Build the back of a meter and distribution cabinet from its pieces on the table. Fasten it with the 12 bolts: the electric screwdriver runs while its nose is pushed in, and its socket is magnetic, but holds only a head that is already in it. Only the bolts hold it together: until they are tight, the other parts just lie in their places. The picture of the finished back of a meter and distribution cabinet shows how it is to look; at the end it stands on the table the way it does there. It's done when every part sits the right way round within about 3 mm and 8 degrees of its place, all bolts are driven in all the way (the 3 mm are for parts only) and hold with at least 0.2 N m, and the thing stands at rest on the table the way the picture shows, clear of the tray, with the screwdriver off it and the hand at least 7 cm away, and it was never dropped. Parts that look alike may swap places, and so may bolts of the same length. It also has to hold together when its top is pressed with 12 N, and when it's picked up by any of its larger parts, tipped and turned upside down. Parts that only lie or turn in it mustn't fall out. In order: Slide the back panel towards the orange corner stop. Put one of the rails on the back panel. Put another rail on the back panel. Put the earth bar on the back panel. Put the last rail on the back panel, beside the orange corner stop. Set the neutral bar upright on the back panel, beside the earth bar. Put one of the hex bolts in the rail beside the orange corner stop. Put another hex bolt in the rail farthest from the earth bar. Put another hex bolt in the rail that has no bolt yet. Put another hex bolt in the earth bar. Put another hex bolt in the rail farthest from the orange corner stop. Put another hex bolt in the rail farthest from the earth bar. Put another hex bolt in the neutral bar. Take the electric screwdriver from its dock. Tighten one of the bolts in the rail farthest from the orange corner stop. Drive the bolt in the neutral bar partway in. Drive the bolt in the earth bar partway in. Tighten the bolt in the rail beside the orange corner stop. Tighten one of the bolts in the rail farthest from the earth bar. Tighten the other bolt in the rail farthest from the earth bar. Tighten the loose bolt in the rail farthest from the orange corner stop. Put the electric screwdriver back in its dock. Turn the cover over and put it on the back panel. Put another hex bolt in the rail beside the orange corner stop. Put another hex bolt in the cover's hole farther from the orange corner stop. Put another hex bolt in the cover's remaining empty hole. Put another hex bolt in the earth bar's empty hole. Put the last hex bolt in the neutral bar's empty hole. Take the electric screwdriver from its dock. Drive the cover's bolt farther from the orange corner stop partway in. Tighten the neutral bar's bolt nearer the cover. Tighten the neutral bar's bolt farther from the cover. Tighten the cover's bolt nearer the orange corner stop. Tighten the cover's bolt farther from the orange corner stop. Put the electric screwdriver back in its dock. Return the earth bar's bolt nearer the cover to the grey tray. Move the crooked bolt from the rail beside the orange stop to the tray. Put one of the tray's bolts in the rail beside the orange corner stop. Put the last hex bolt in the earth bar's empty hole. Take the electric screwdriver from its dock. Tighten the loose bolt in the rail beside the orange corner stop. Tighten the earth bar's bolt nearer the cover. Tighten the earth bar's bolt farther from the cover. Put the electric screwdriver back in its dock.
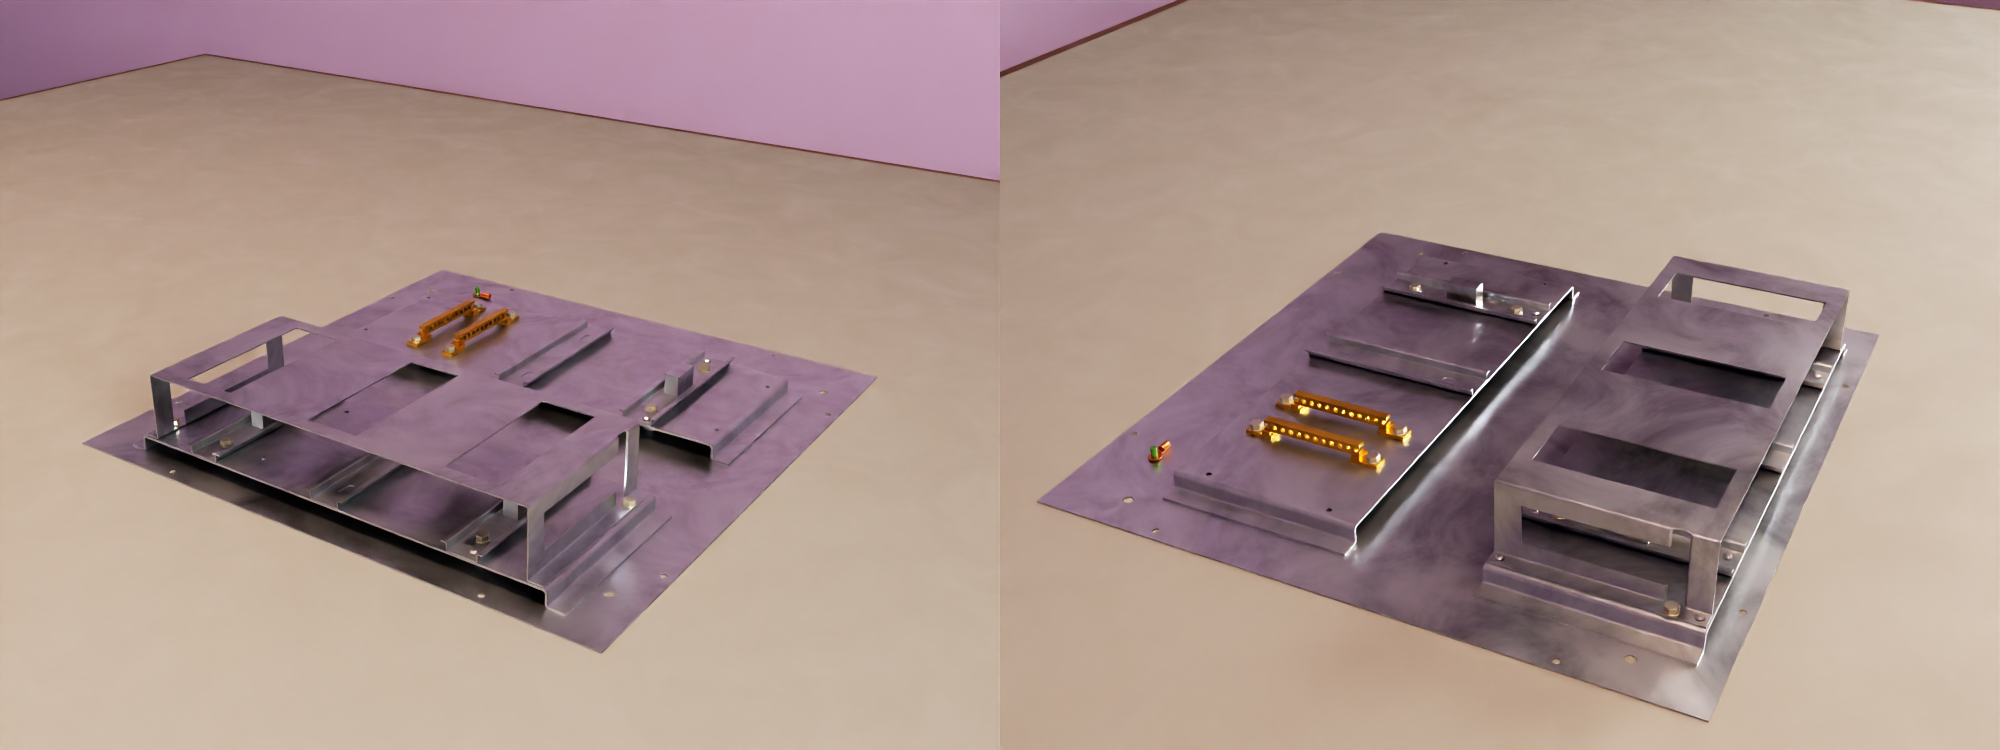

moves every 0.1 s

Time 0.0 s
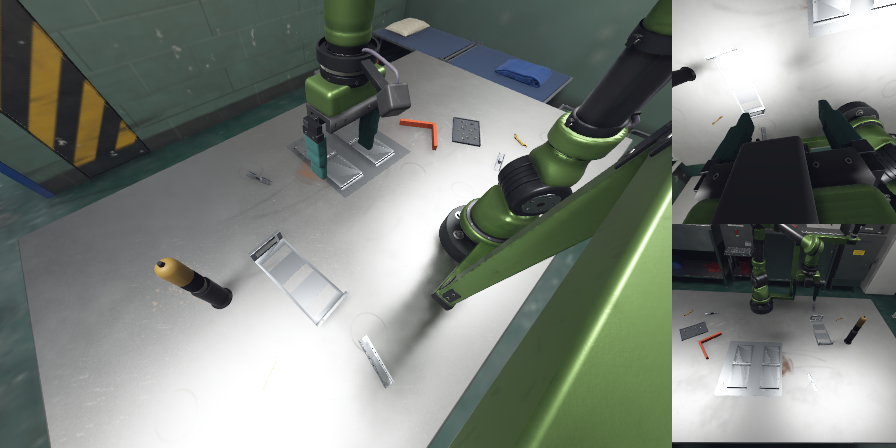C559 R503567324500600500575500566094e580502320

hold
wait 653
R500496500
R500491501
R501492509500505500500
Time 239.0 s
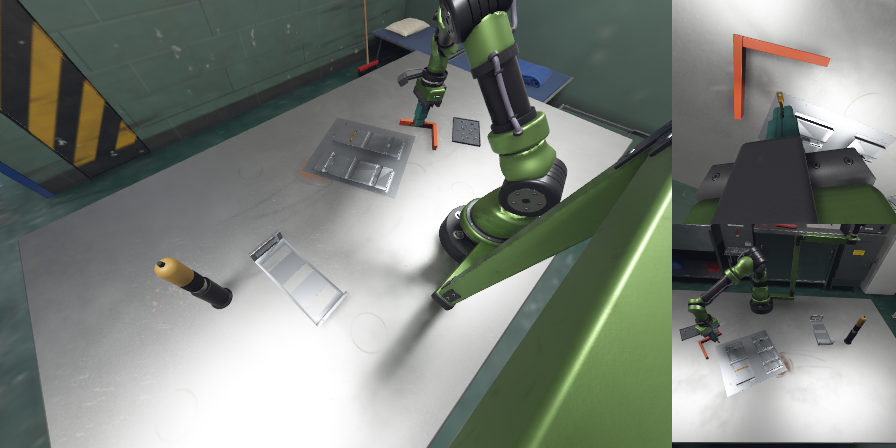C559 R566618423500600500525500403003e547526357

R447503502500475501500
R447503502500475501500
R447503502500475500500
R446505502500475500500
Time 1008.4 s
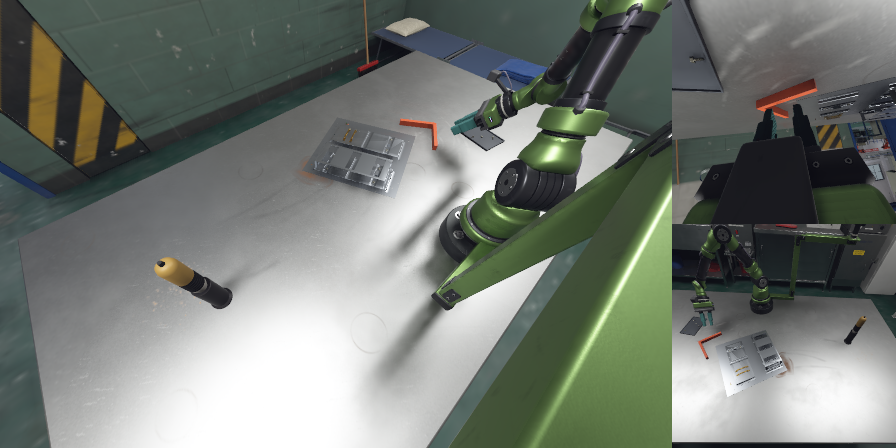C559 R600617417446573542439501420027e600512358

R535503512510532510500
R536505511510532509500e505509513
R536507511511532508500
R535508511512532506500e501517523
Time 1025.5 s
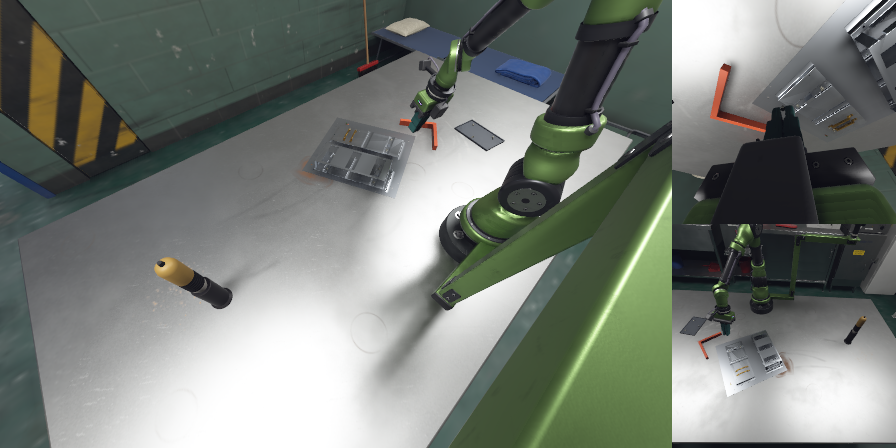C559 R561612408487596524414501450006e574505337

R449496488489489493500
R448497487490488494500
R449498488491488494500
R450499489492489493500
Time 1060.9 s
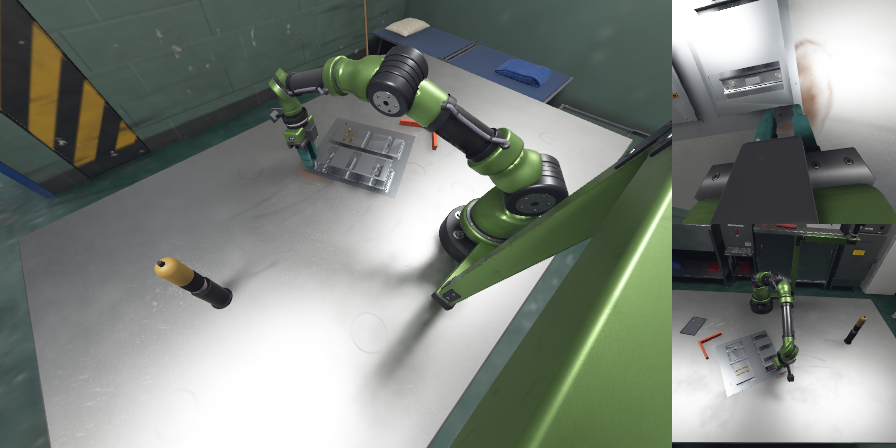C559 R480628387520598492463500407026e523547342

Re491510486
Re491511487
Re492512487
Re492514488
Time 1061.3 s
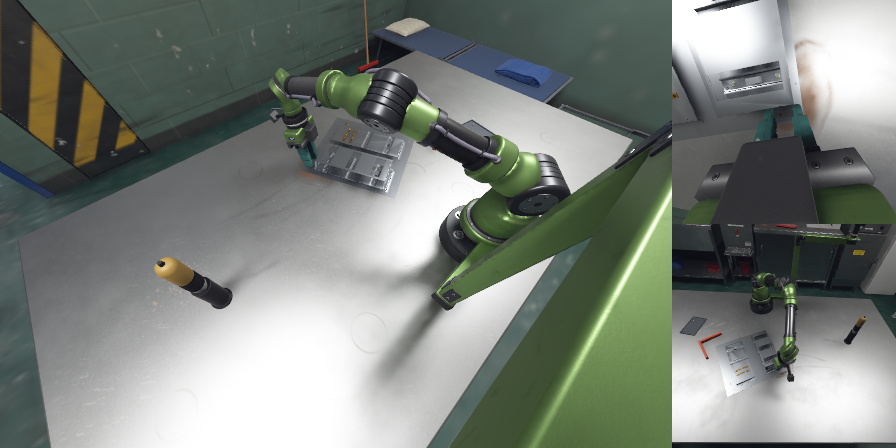C559 R480628387520598492463500407026e519551337

Re492515488
Re492516489
Re493517490
Re494518492
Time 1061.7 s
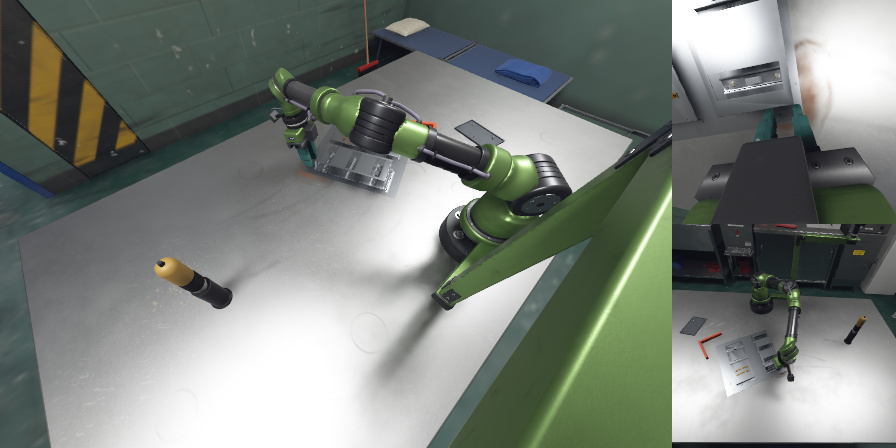C559 R480628387520598492463500407026e516558332

Re494519493
R496499501
R492495503
R494485504
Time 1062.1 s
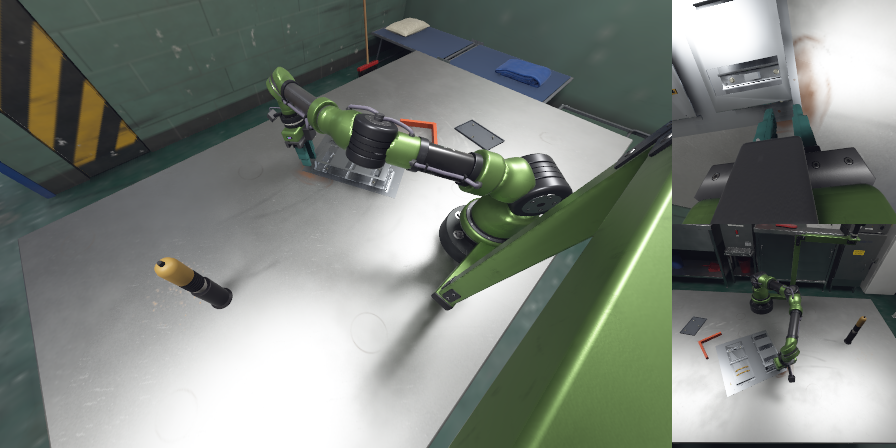C559 R478627388520598492463500407026e515563332

R499476503500501501500
R513475506502505504500
R529479511504510507500
R540485514505513509500
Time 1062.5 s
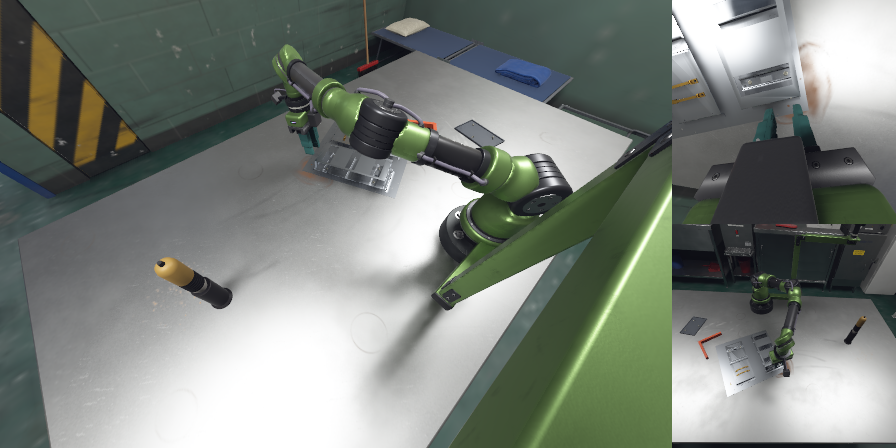C559 R484617391514599494455501411026e516555328

R546489516506514509500
R548492517506515509500
R548494517507516510500
R549496517508516509500e503492490
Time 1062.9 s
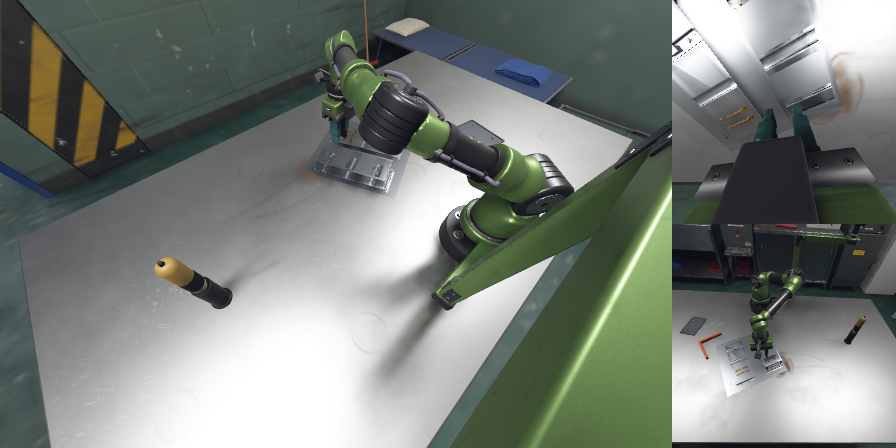C559 R504613398497600502436500423026e519546321

R550497517509515508500
R550498517509515508500
R550499518510516508500
R550500518511516507500e499502506
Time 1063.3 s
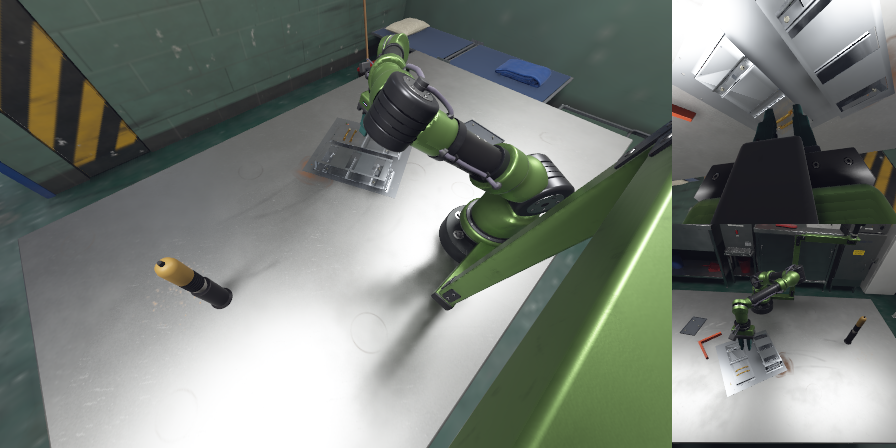C559 R527612406486597519419500441026e520544320

R550500517511516506500
R551501517511516506500
R552501518512517505500
R552501518513517504500
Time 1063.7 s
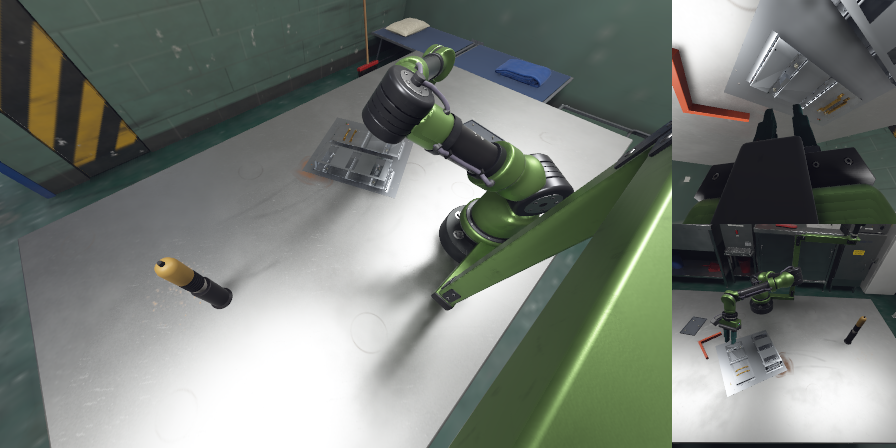C559 R550612414485591539407500463026e520545325

R551502517513516504500e498511523
R550502518513516503500
R551502518513517502500
R552503518513517501500
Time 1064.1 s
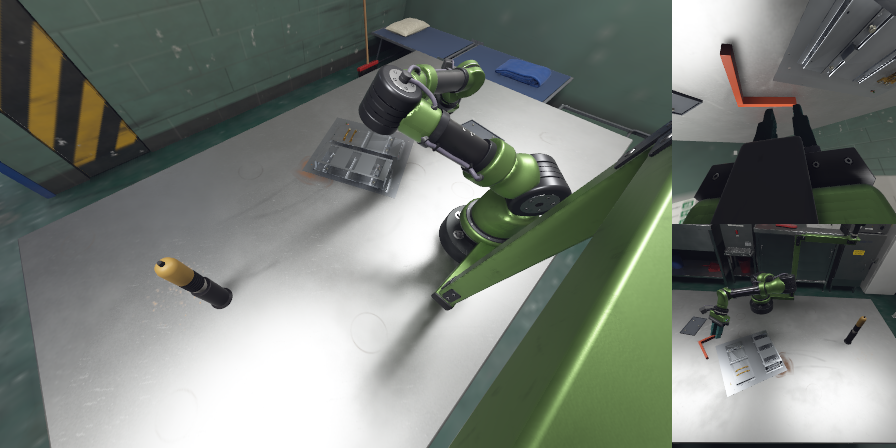C559 R572613422493580559401500488026e520550337

R553505519514517500500e501527535
R553507518514517500500
R552507518514517499500e504538534
R552508518514517498500
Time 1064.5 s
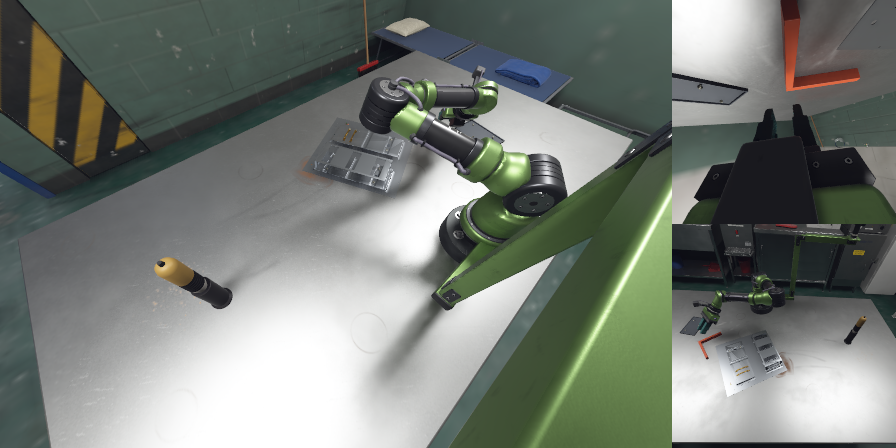C559 R596616430510566574401500514026e522563353

R552510519514517497500e510547530
R551512519513517496500e512555525
R550514518512516495500
R543513516511514496500
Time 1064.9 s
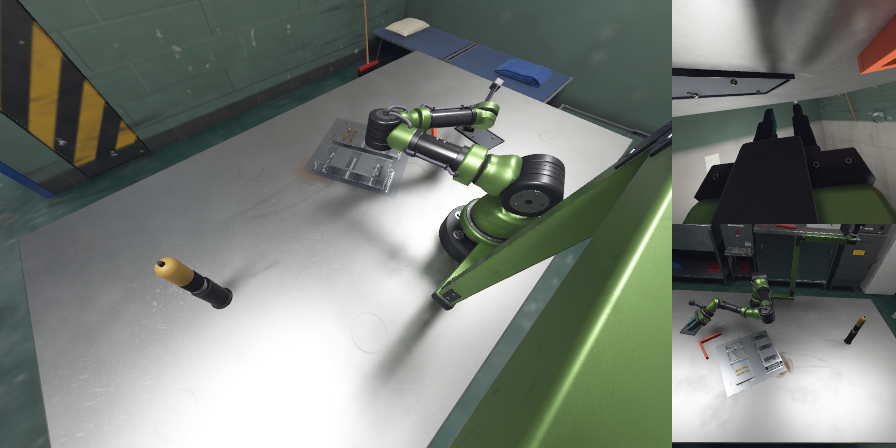C559 R619621438534549580408500539026e527584365

R535512513509511497500e514533511
R522513509506507497500
R509513505503504499500
R501509502
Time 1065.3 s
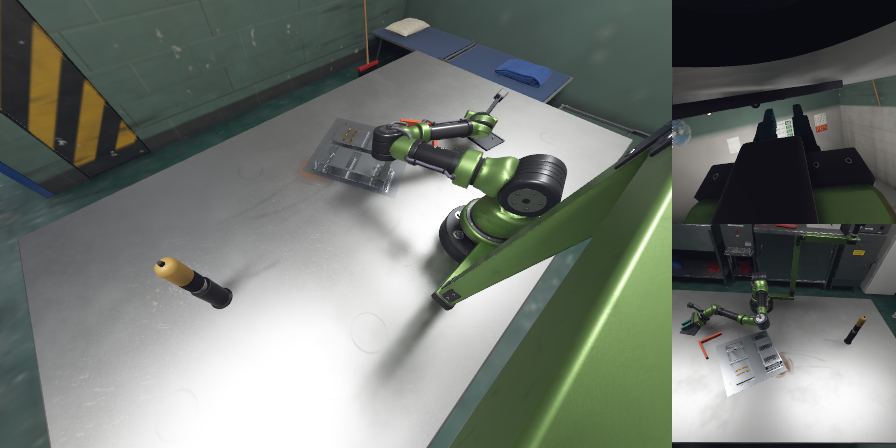C559 R630626442545540580413499550026e532595369

R499504501500500500500
hold
hold
hold
hold
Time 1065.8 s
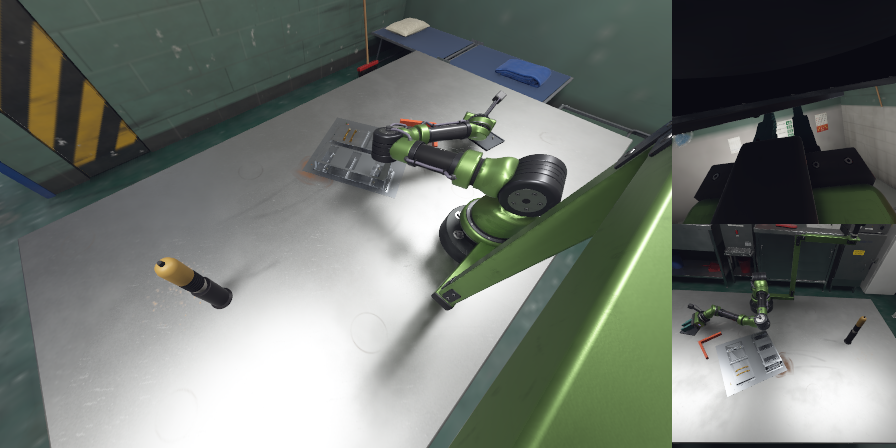C559 R630627442545540580413499550026e532596369

Re500487504
Re501472509
Re503465511
Re505465510
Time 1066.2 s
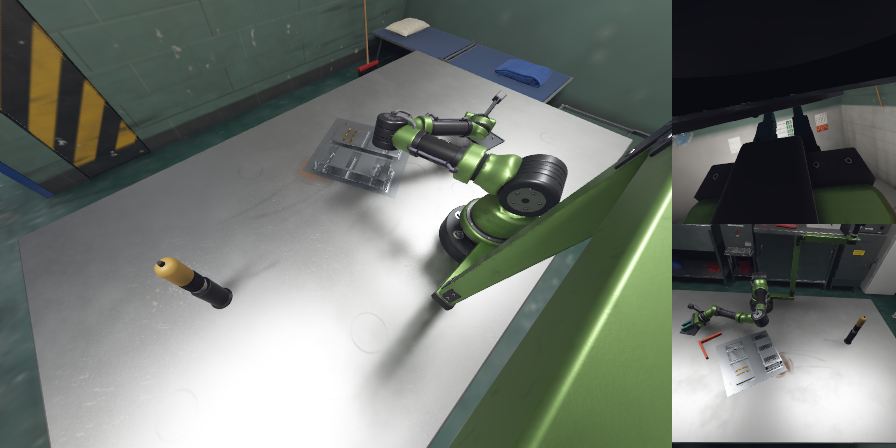C559 R630627442545540580413499550026e533586372

Re507466510
Re508470508
hold
Re502493502
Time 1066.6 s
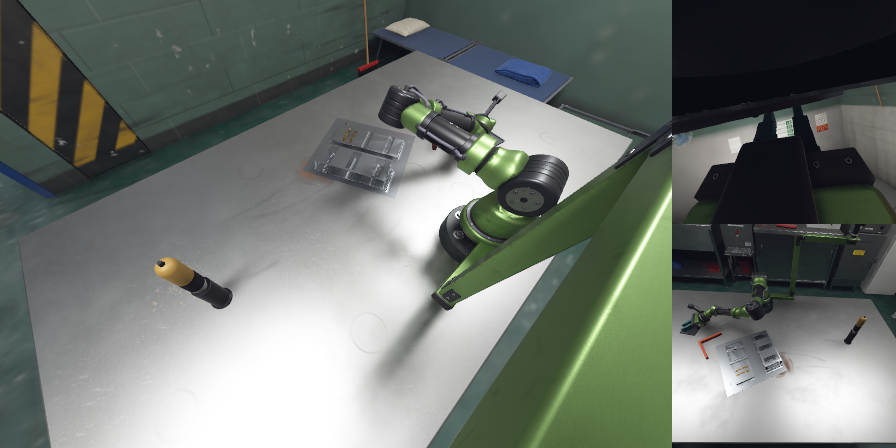C559 R630627442545540580413499550026e535575375

hold
hold
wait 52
R499501500500500500492
R499503499e495514495
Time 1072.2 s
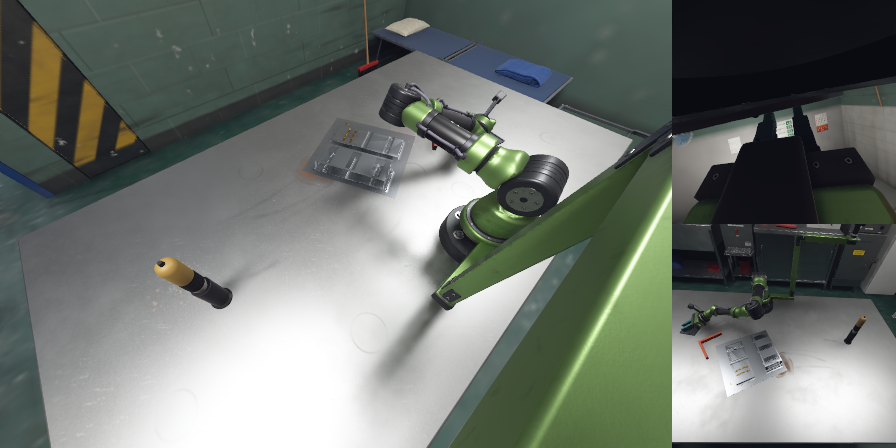C559 R630627442545540580413499550026e536574375

R498505499500500499500e492522493
R499506500e494519494
R499505501
R500502500
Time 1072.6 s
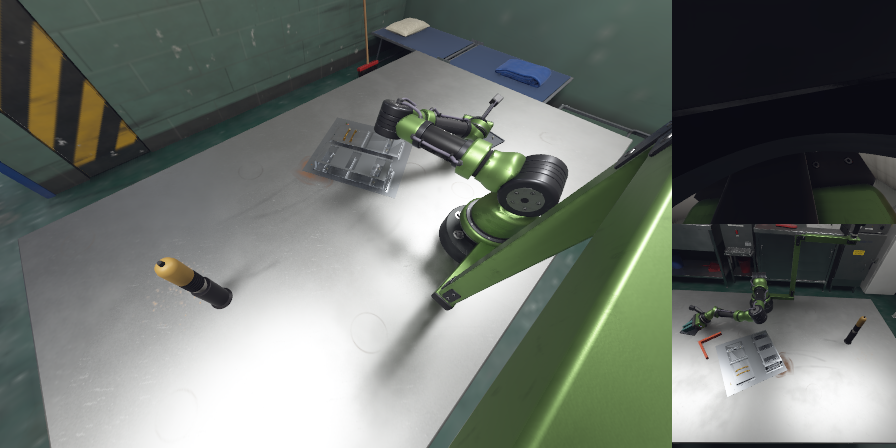C559 R630629442546539580413500550018e533581373

Re499503499
R500502500499500500492
hold
hold
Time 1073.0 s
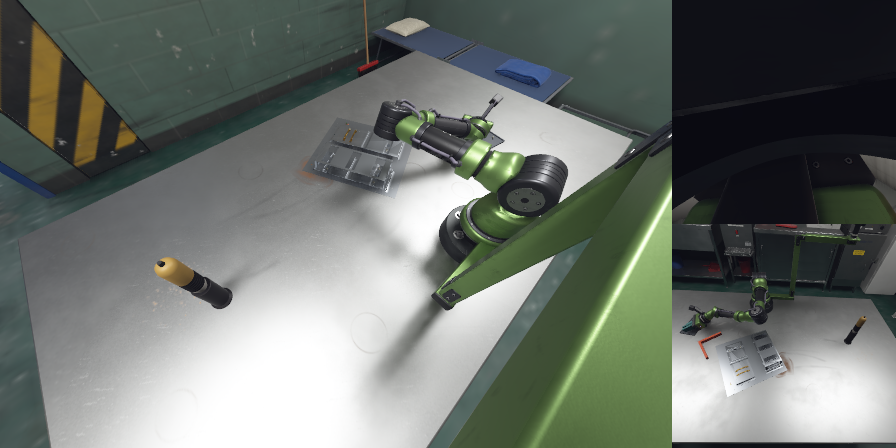C559 R629629442546539580413500550010e533582373

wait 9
R500502499500500500497
hold
hold
hold
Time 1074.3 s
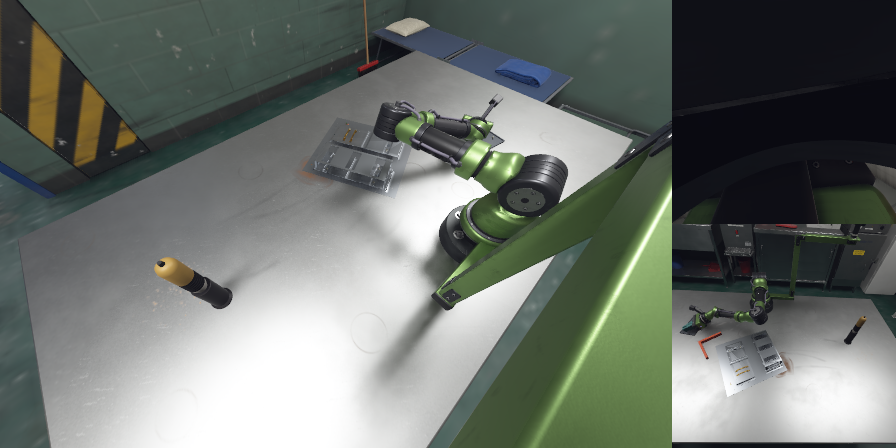C559 R629629442546539580413500550007e533582372

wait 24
R500500500499500501497
R499495499499499501500
R496490497498495500500
R492488495496486501500
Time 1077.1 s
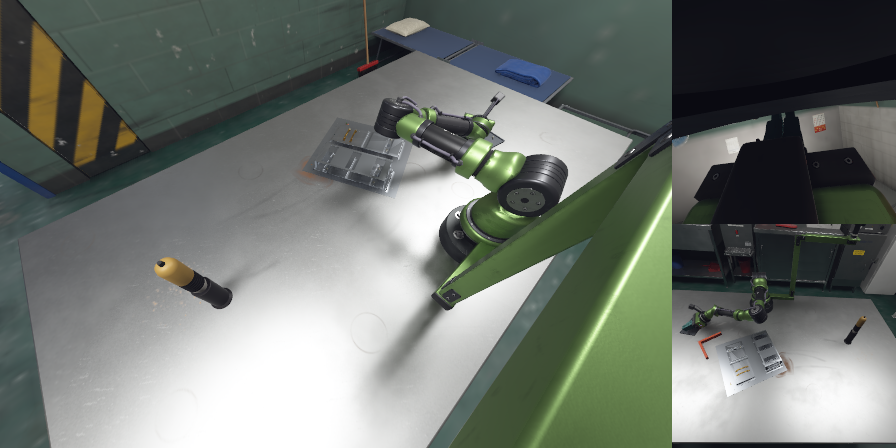C559 R629627441543540581412500547006e533580373

R488489492493478501500e514490514
R484491488492472501500e523485521
R482492485491468502500
R480492484490466501500
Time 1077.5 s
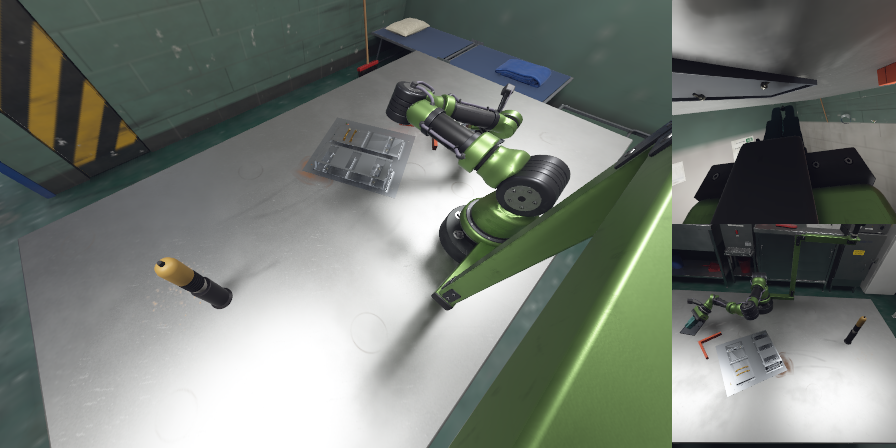C559 R622622436508551586400502508006e542575381

R479493484490465500500
R480493484490465499500
R480493484491465498500
R480494483491464496500
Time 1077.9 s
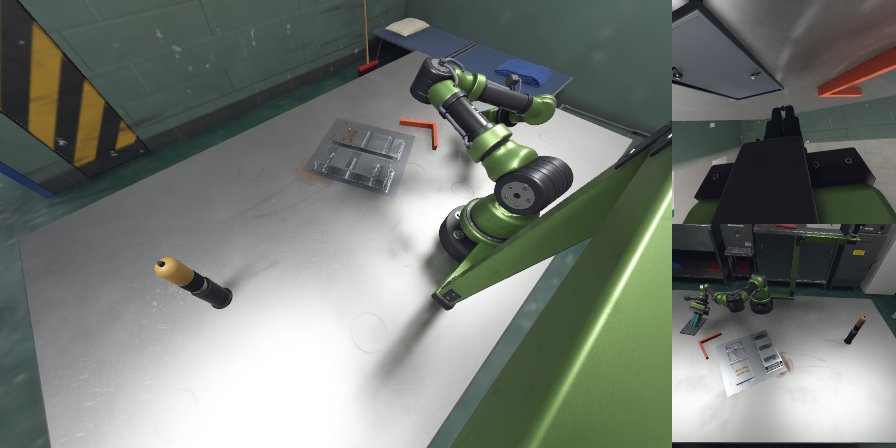C559 R613619429468563570409501457006e556564388

R480495483492464495500
R480496483493464494500
R481497483493465493500
R481497484494465492500
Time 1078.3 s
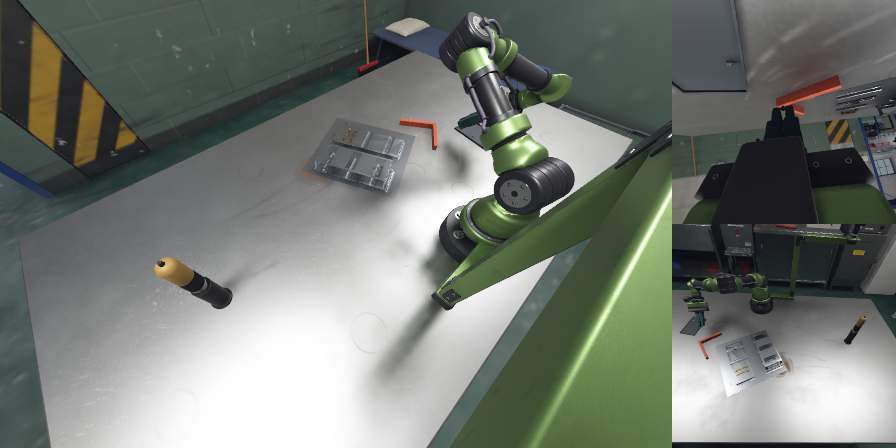C559 R604618422444574538444501417006e565547386

R480498484496465491500e497484491
R479498483497466491500
R479498483498466491500
R480498484499466490500
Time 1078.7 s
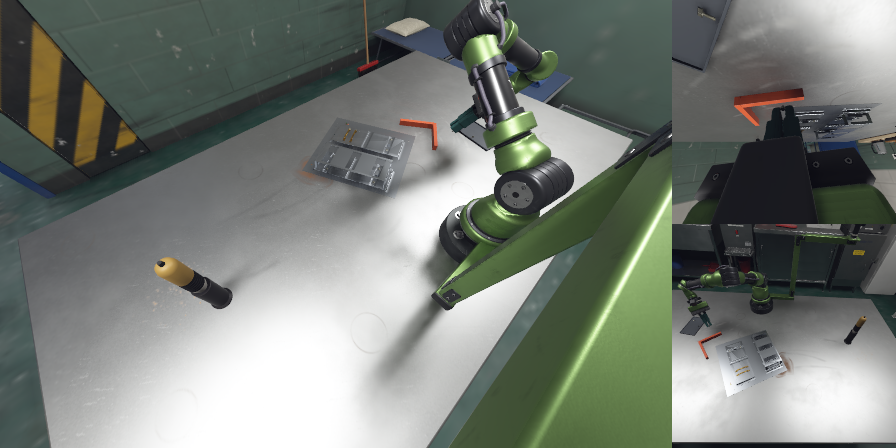C559 R595617414445583504495501400006e562540381

R480498484500466490500e479491483
R480499484501466491500
R480500484503466491500
R481500484504466492500e474493475
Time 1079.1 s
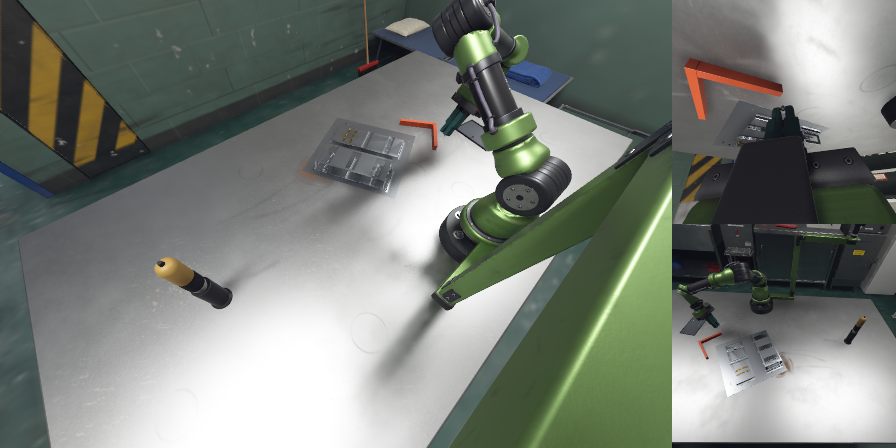C559 R586616407463591481546500411006e552536372

R482500484505466492500
R481501485506466493500
R480502485507466494500
R481502484508466495500e478492462
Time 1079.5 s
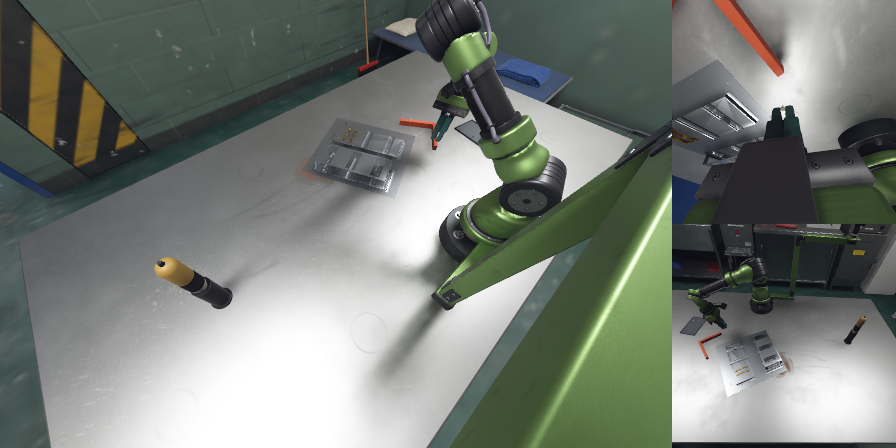C559 R578617400485596476585500447006e541532358

R481502484509467496500
R481503484509467497500
R480503484509466498500
R479503484509466499500e497487457
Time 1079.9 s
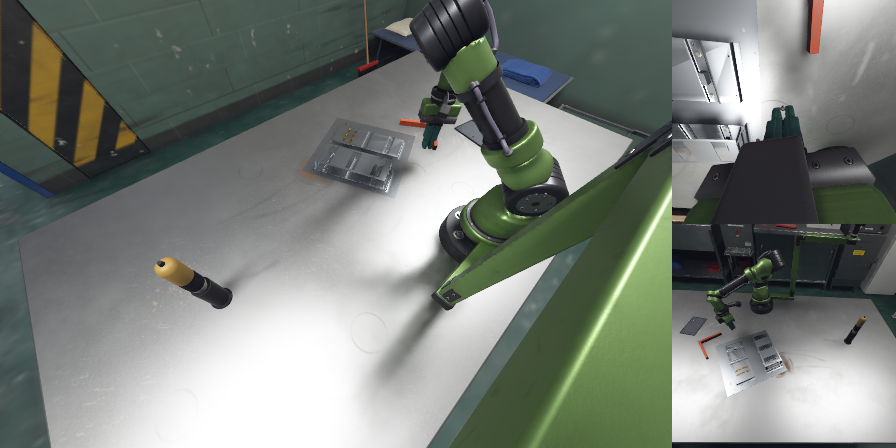C559 R569618393500599487600499497006e535527339

R479503484509466501500
R480504485509466502500
R481505484509467503500e515483468
R481505483509467505500
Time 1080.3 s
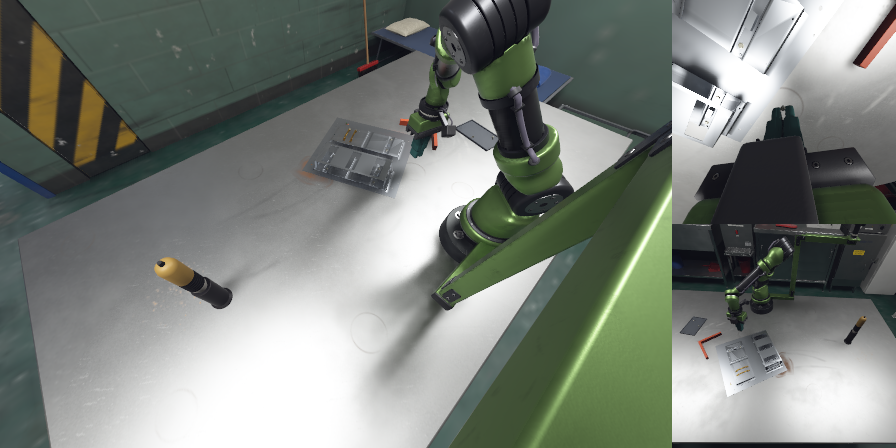C559 R560620386501600502588498547006e539520323

R480506483508466506500
R480508483507467506500e540473496
R481508485506469506500e548473509
R482508488505474506500e543480518
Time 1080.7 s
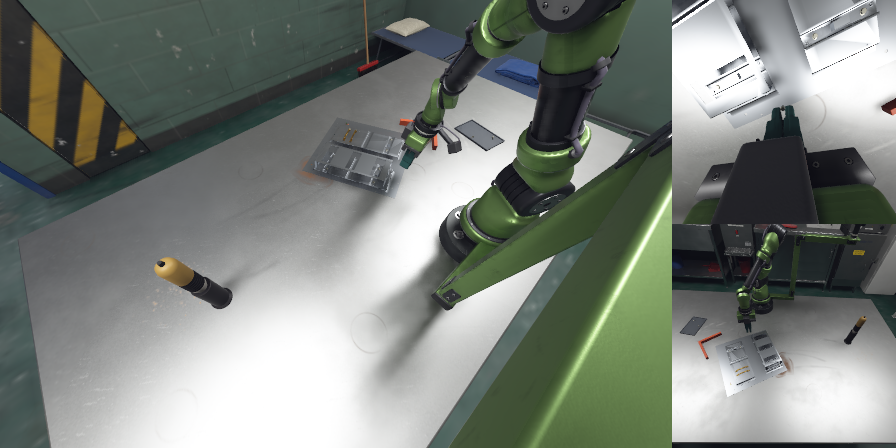C559 R551623378488599510554498584006e556509320

R483509493503481504500e525490518
R486508499502490502500
R491506502501497501500
R496503502500499501500
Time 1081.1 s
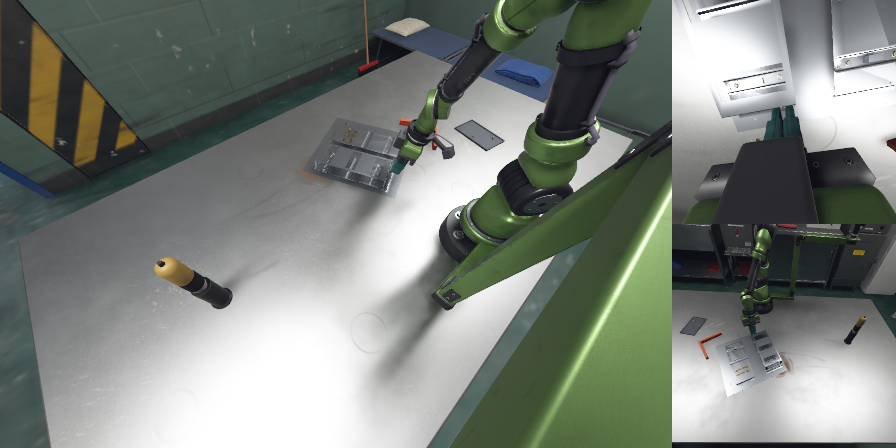C559 R545627377482598511538496593006e561507326

R499501501
hold
hold
hold
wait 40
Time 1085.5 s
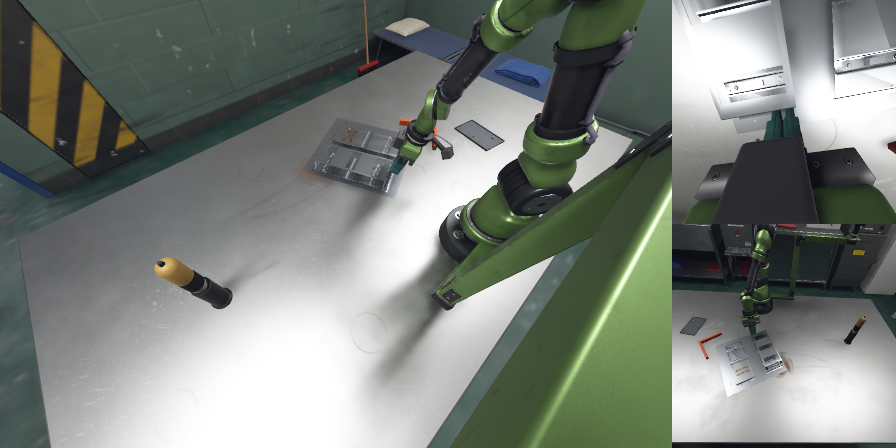C559 R545627377481598511538497593006e561507327

R500501500
R501504501
R501505501
R500504500
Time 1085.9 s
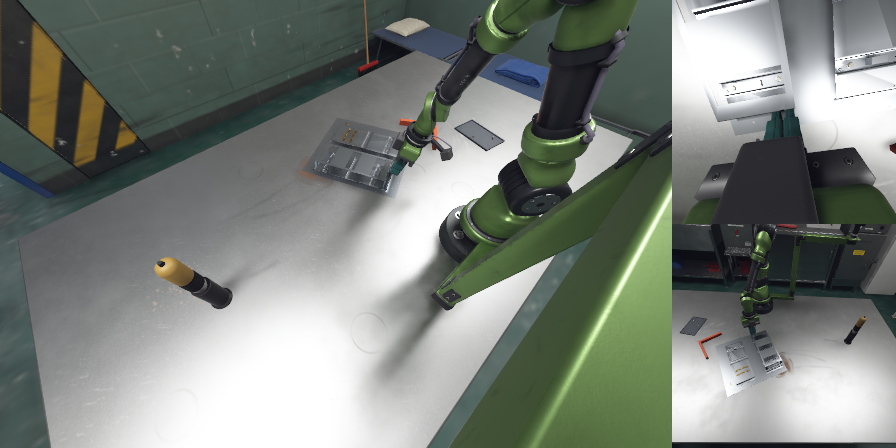C559 R545628377481598511538497593006e560507328

R500503500
hold
hold
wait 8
R500501501
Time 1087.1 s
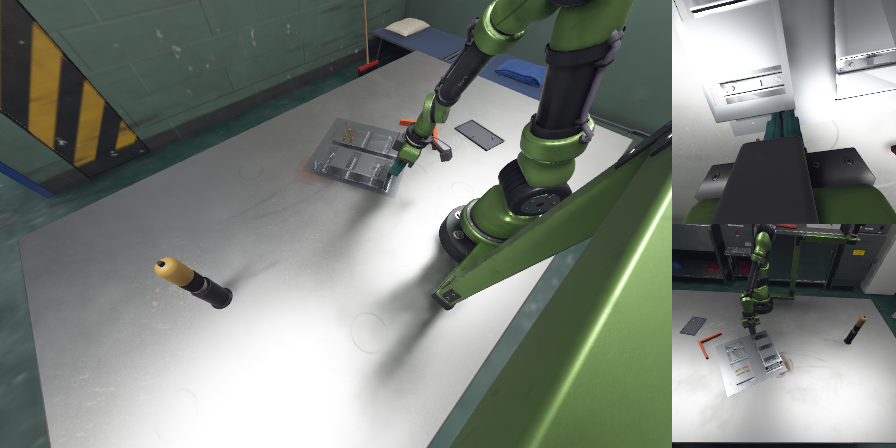C559 R545629377481598511538497593006e559508328

R500502502
hold
R499500501
hold
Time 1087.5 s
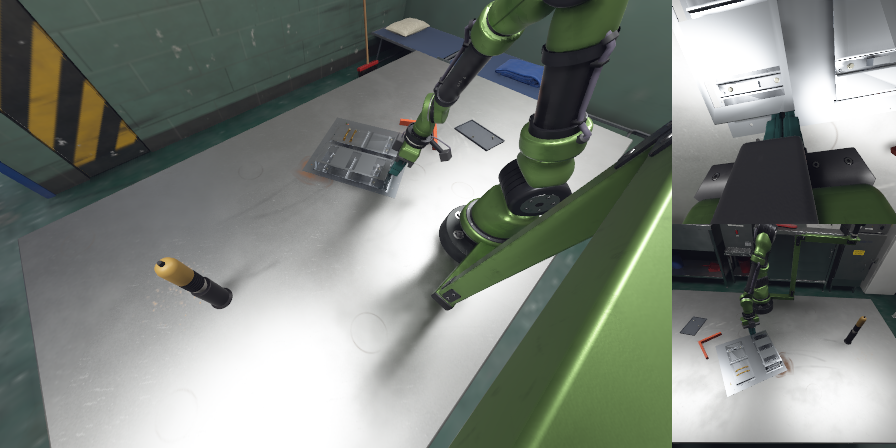C559 R545629378482598511537497593006e558508329

hold
R500500500
hold
R500501500
R499502499
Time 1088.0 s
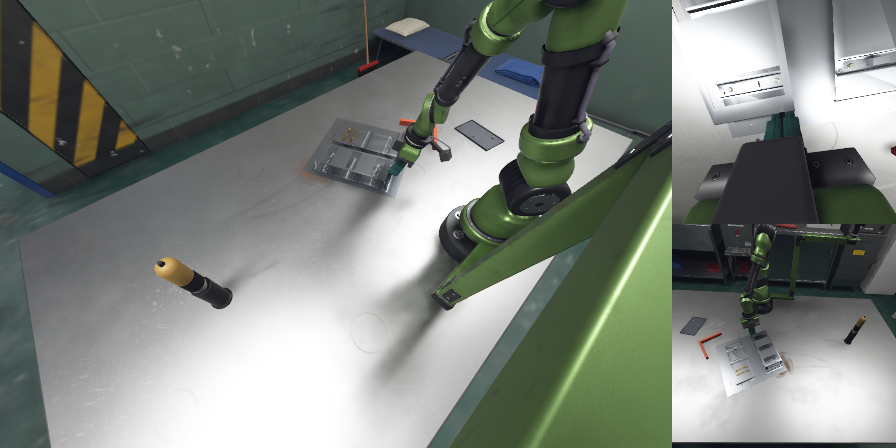C559 R545630378481598511538497593006e558508329

hold
R500502499500500499500
hold
hold
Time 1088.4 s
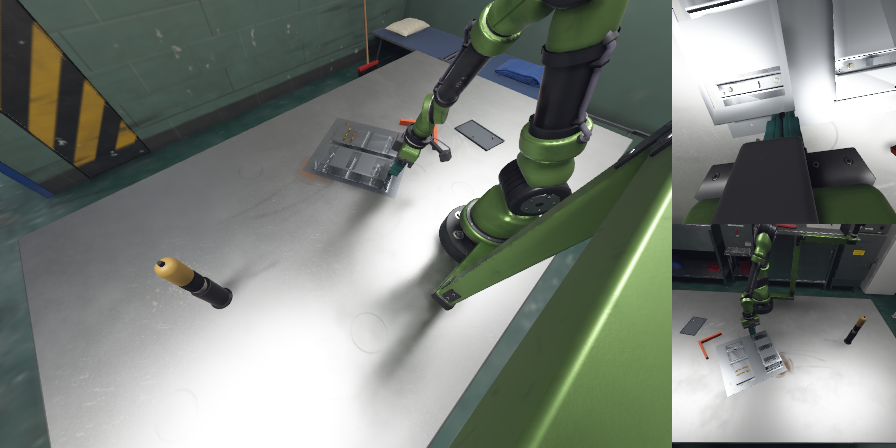C559 R545630378482598511538496593006e558508329

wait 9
R500501499
hold
R501501500500500500500
R500501501
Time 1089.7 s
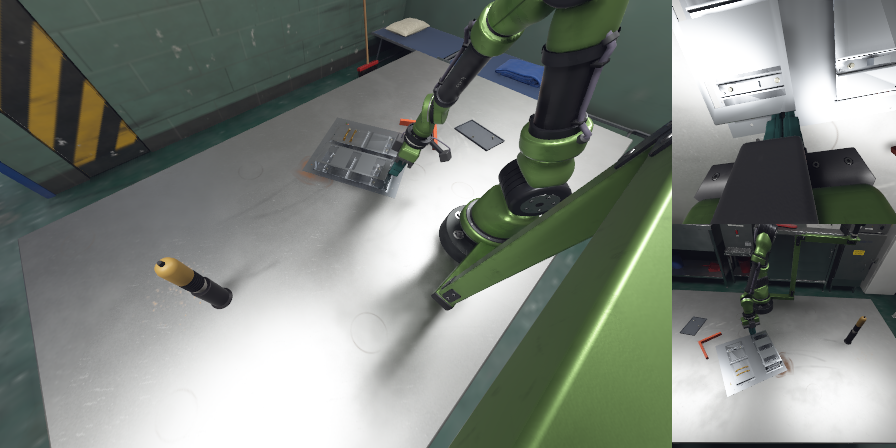C559 R545630378482598511538496593006e558508329

hold
R499501501
hold
hold
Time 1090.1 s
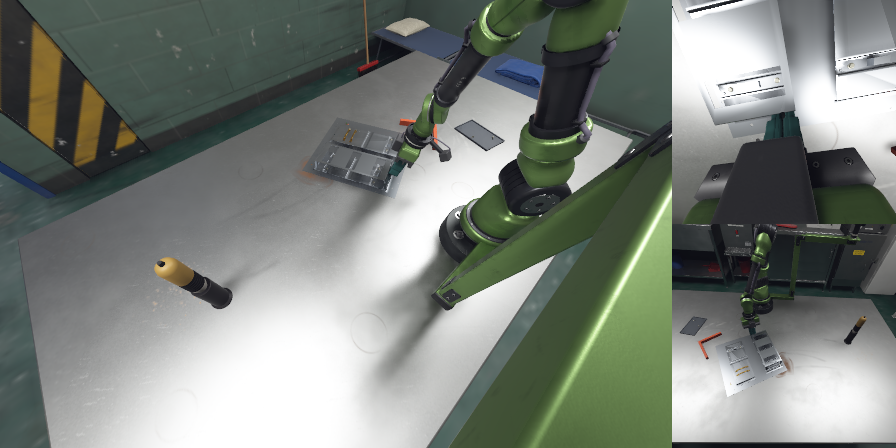C559 R545630378482598511538496593006e558508329

R499501500
hold
hold
R500502500
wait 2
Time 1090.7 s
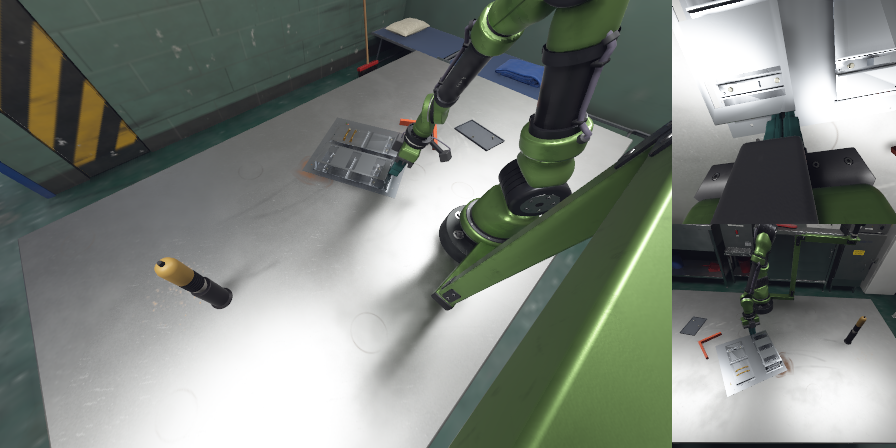C559 R545630378482598511538496593006e558508329

hold
hold
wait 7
R500501500
R501501500
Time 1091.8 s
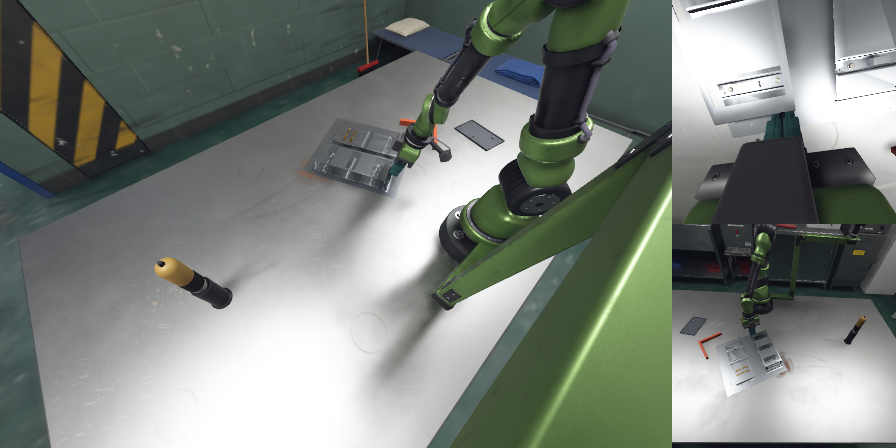C559 R545630378482598512538496593006e559508329

R501501501
R500501501
hold
R499501501
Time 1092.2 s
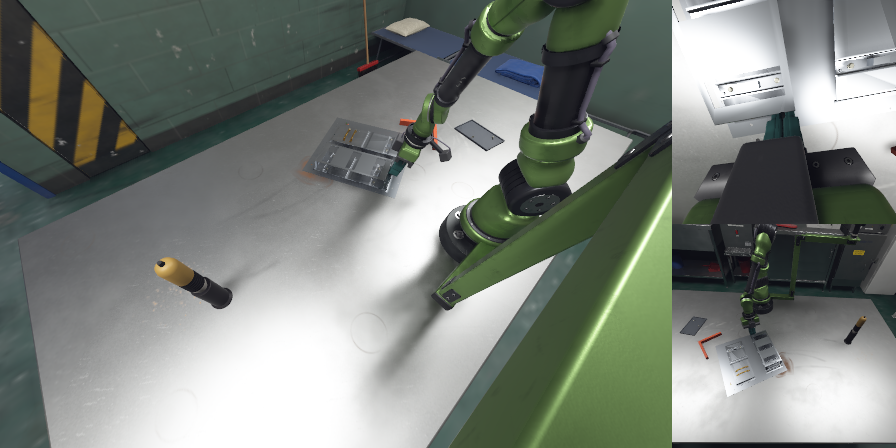C559 R545630378482598511538496593006e558508329

R499501500
R499501499
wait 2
R500501500
hold
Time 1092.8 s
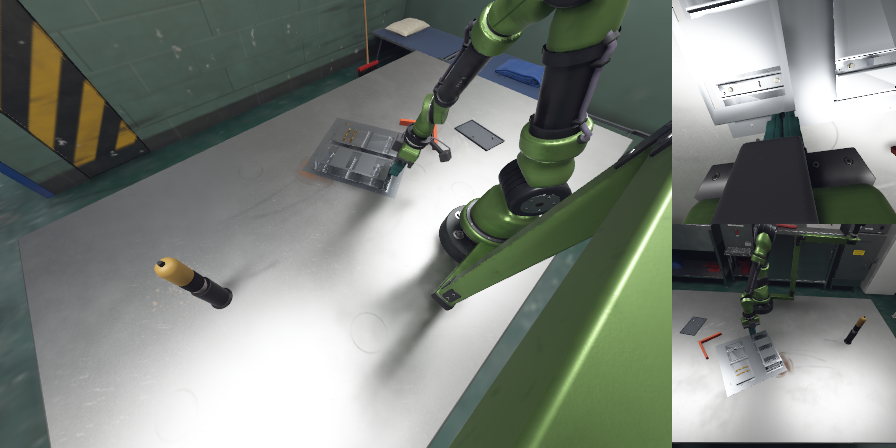C559 R545630378482598512538496593006e558508329

hold
hold
hold
hold
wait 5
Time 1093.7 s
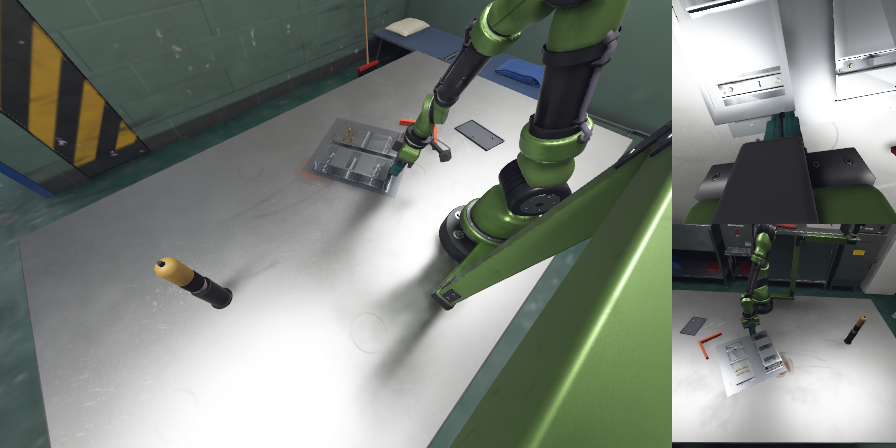C559 R545630378482598511538496593006e559508329

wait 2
R501501499
R501501500
hold
R500501501
R499501501
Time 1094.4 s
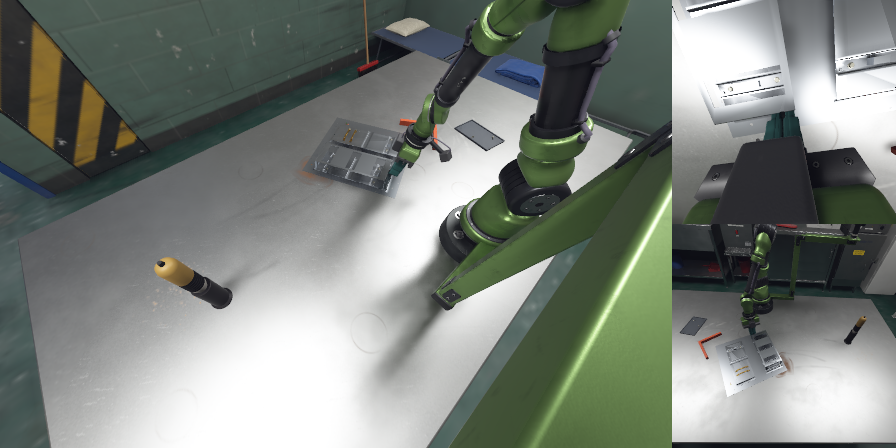C559 R545630378482598511538496593006e559508329

hold
R499502499
hold
hold
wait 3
